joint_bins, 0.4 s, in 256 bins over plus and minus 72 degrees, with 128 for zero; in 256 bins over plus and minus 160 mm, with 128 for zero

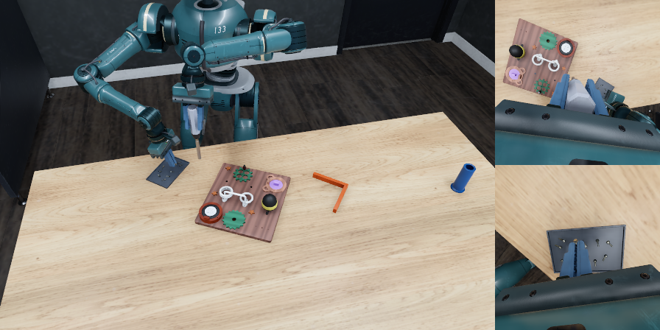R joints 73 34 -90 99 -100 71 -14, 441 -75 48, -1 22 -98, 98 -18 -5, 2. L joints 118 21 -102 89 -82 81 -114, 529 60 315, 34 0 -94, 0 -100 0, 28. Torso joints 356. Base. Camera 1373 361 1044, -69 -11 -72, -15 99 -1

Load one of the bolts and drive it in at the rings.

110 130 147 114 155 99 85 0 128 128 128 128 128 128 128 1 128 128 128 128
